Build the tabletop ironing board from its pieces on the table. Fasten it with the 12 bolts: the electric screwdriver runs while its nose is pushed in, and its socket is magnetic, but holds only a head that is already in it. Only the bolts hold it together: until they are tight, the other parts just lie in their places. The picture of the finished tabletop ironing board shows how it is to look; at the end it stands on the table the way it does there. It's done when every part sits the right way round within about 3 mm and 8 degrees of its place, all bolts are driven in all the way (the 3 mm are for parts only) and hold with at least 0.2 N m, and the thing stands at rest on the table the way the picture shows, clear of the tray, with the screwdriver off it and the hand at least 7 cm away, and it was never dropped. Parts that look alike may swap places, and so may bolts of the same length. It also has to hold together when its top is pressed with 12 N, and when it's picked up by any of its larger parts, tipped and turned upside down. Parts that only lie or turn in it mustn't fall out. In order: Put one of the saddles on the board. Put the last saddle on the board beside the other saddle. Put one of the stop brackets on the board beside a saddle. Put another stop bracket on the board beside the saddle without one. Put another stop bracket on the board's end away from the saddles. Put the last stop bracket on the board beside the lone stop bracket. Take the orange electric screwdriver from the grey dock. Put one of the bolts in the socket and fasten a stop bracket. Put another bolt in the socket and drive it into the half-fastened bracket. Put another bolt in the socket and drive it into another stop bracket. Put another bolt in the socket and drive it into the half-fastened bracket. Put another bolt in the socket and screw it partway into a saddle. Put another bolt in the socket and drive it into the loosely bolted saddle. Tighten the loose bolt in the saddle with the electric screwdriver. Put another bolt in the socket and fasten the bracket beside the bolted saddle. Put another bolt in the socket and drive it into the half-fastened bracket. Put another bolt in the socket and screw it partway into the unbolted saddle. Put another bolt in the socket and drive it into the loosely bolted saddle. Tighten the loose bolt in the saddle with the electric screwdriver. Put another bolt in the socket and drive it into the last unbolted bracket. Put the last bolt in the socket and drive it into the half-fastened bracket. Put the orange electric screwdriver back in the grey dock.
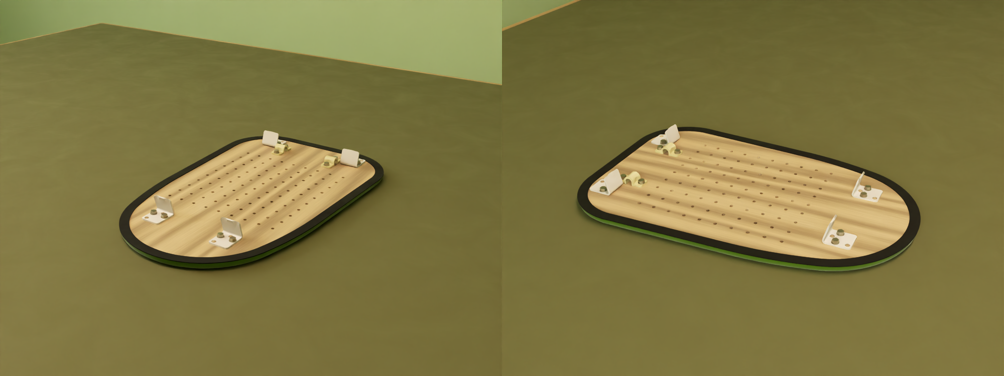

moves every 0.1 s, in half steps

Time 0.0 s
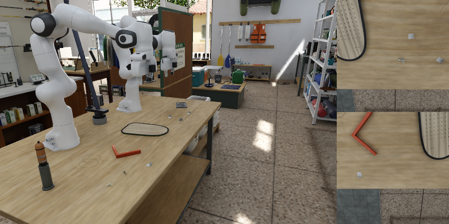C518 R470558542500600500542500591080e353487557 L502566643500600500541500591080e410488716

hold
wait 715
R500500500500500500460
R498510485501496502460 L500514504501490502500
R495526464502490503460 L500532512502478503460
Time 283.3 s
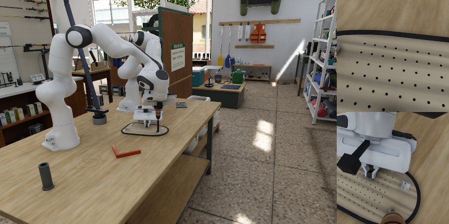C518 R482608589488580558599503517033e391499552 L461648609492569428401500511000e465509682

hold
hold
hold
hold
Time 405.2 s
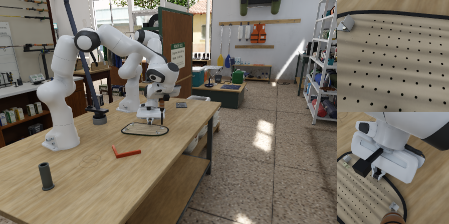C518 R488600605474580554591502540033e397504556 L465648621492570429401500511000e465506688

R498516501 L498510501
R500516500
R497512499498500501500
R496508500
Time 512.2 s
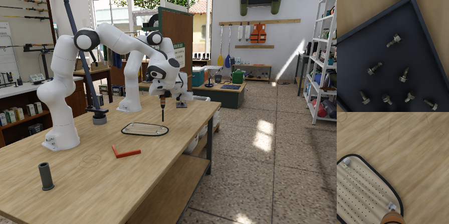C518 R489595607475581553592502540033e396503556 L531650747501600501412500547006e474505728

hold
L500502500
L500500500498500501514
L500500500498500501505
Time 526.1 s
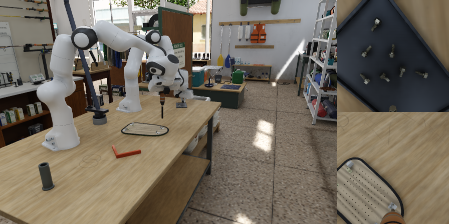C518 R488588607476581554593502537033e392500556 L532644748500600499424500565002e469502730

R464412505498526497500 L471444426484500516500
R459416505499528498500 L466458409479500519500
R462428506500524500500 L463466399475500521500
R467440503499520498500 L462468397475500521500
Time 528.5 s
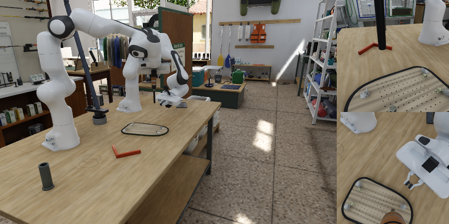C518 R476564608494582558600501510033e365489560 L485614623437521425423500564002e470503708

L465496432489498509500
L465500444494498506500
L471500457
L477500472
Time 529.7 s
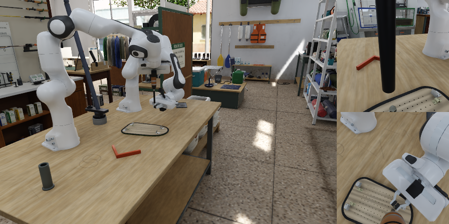C518 R476564608494582558600501510033e365489560 L477613609437514424423499564002e473506703

hold
hold
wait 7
R502504503
R502510508
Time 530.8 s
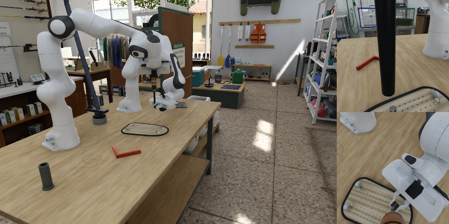C518 R476564609494582558600501510033e366489560 L477613609437514424423499564002e473506703

R501514509
R501512506
R501510502
R500506500
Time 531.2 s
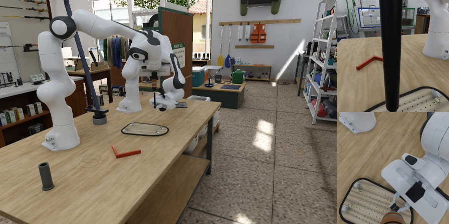C518 R476567610494582558600501510033e367489560 L477613609437514424423499564002e473506703

R500504500
R500504500
R500506500
R500506500 L500498500
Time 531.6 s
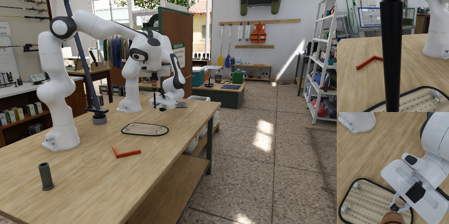C518 R477568610494581558600500510033e367489560 L477613609437515424423499564003e473506703

R500506500
R499504498 L502498499500500500509
R499506498
R499510498
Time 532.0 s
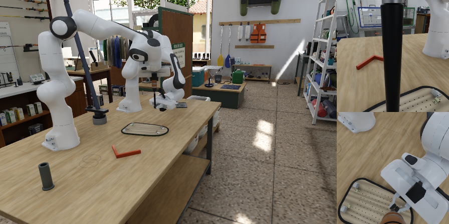C518 R477568610494581558600500509033e367489560 L477613609437515424423499564002e473506703

R497512499 L501496502
R497512499 L501496502498500501500
L500496500492500507500
L499496498485500511500
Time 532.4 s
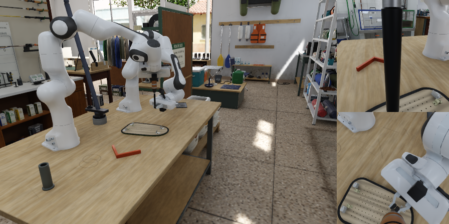C518 R476569610494581558600500509033e368489560 L477613609437511423423499564003e474507703

L499496498485500513500
L499496498486500512500
R498502501
R500496500
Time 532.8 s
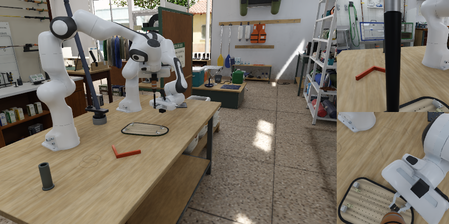C518 R476569610494582558600500510033e368489560 L476613608436501423423499564003e479511704

R500496500
hold
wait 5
L500500500498500501515
hold
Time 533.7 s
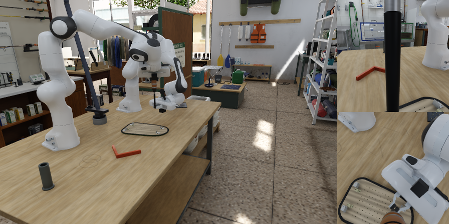C518 R476569610494582558600500510033e367489560 L476613608436500423423499564002e479511704

hold
hold
hold
hold
R500494500
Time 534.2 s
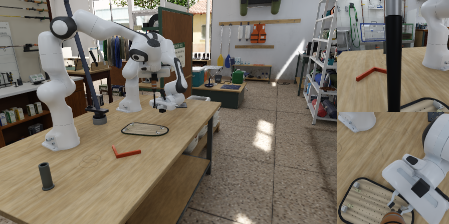C518 R476569610494582558600501510033e368489560 L477613608436500423423499564017e479511704

R500486500
R500480500
R502478499
R502480499
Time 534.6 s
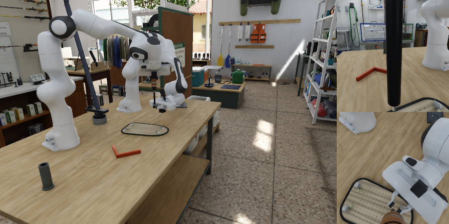C518 R476566610494582558600501509033e366489560 L477613608436500423423499564017e479511704

R500486500
hold
R500500500
hold
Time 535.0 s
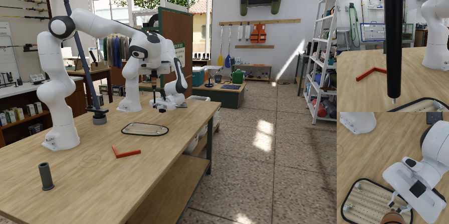C518 R476564610494582558600501510033e366489560 L476613608436500423423499564017e479511704

hold
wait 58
R500494500
R498476504500502500500
R491462512499504498500 L502502503
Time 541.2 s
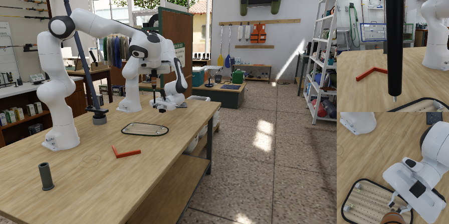C518 R476563610494581558600501509033e365489561 L476613608436500423423499564017e479511704

R470472540499510498500 L508516514502500496500e509508508
R445496562500516500500 L510534522508500493497
R422512552500516500500 L498550517522500483509
R406518525499514498500 L480560509538502469500
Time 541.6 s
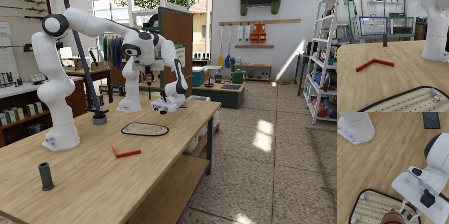C518 R466560620500582558600500499033e353487563 L477620612436509423423499564016e480512704

R400520503499512498500 L471562505548502459497
R401524493500510500500 L469562506549500458500
R413538490500508500500 L468564505549500458500
R428556491498506501500 L471564505546502460497
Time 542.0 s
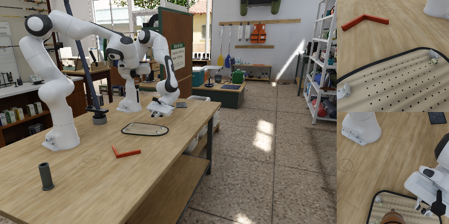C518 R445566619507581558600498490033e331489565 L471633613444551434423499564013e469505696

R450574494 L478558501536502470500
R472582495499502503500 L487550501521500481497
R486586496 L492540502511500491500
R495582499500500500500 L497528502504500495497
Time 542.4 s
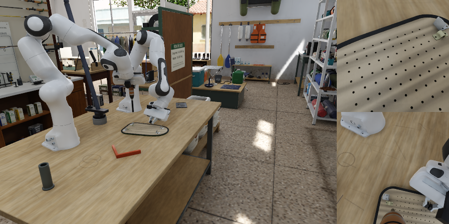C518 R438584618507582557599499489033e332489565 L468644614453569445424499565005e468508689

R500574500 L500520500
R500564500 L500512500
R500550500 L500506500
R499534498 L500504500
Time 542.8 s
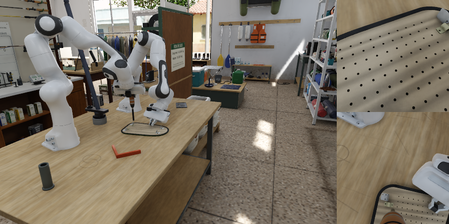C518 R438598618507582557599499489033e344487565 L468647614453570446424500565000e470510688

R500516500 L499504498
R500504500 L499504498
L500504500
hold
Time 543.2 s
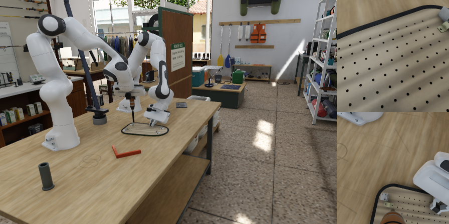C518 R438600618507582557599499489033e346487565 L468648614453570446424500565000e471510687

L500504500
hold
L498506501
hold
R500498500
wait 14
R500500507
R502502515
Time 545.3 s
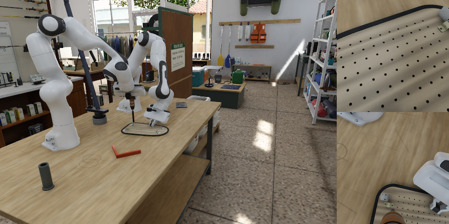C518 R438600619507582557599499489033e347487566 L468648614453570446424500565000e471510687

R502506515498500501500 L498508501
R502510508
R499514503
R498516501
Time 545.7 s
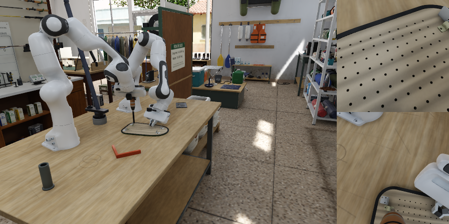C518 R438603621507582557599500489033e350487566 L468648614453570446424500565000e471510687

R500512500
R500510500
hold
hold
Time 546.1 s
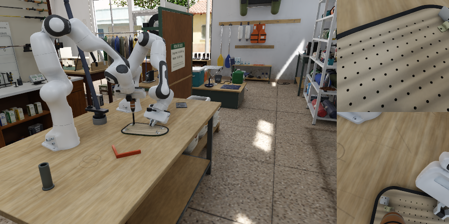C518 R438605621507582557599500489033e352488566 L468648614453570446424500565000e471510687

hold
hold
hold
hold
hold
hold
hold
hold
R500500500
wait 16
R500500500
R500502500
R500504500
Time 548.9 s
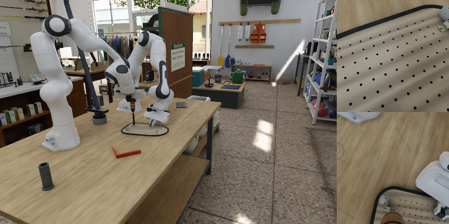C518 R438605621507582557599500489033e353488566 L468648614453570446424500565000e471510687

R500504500
hold
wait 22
R500500500
R498502501
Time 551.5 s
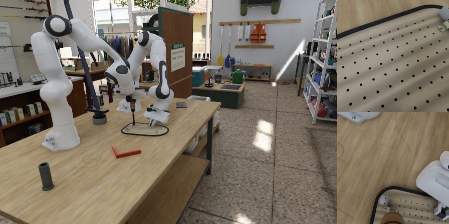C518 R438606621507582557599500489033e353488566 L468648614453570446424500565000e471510687

hold
hold
hold
hold
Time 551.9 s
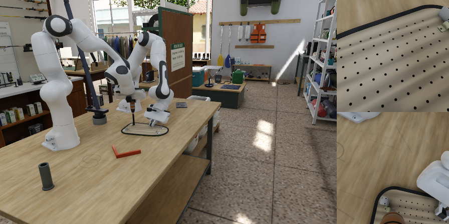C518 R438606621507582557599500489033e354488566 L468648614453570446424500565000e471510687

hold
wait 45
R500502500
R500504500
R500504500
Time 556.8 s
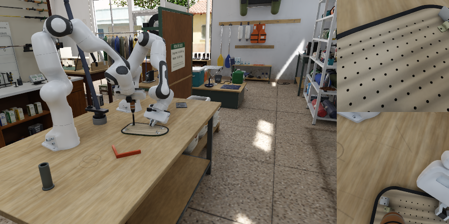C518 R438607621507582557599499489033e354488566 L468648614453570446424500565000e471510687

R500506500
hold
R501506502
R501506502
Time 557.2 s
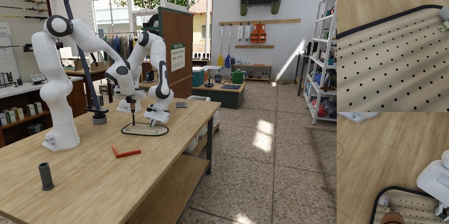C518 R438607622507582556599500489033e355488566 L468648614453570446424500565000e471510687

R498506501
R497506499
R496506498
R501506497
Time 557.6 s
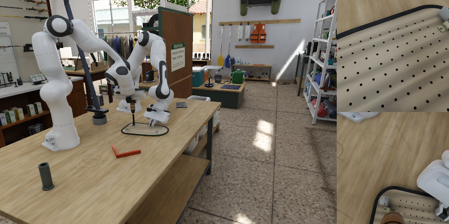C518 R438607621507582557599499489033e355488566 L468648614453570446424500565000e471510687

R503506498
R503508501
hold
R499506503
